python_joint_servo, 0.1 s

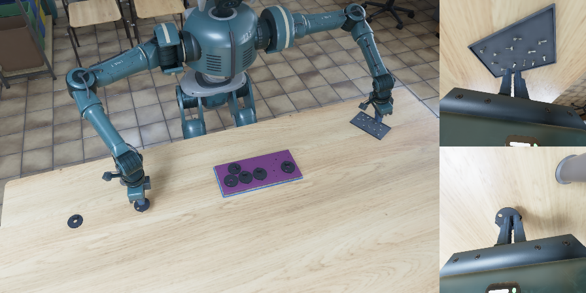R joints 101 69 -121 93 -87 69 -60, 443 -424 52, 0 -1 -100, -99 14 0, 7. L joints 42 93 -66 95 72 -65 90, 340 611 36, 5 29 -96, -99 16 0, 7. Torso joints 338. Base. Camera 1074 -352 1031, -61 20 -77, 31 95 1
right.servo_j([1.759, 1.204, -2.111, 1.624, -1.523, 1.208, -1.039])
right.gripper.move(0.007)
left.servo_j([0.727, 1.629, -1.152, 1.652, 1.251, -1.127, 1.579])
left.gripper.move(0.007)
torso.move(0.338)
base.move(0.000, 0.000, 0.000)

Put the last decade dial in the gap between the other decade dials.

right.servo_j([1.775, 1.172, -2.089, 1.693, -1.530, 1.243, -0.943])
right.gripper.move(0.000)
left.gripper.move(0.009)
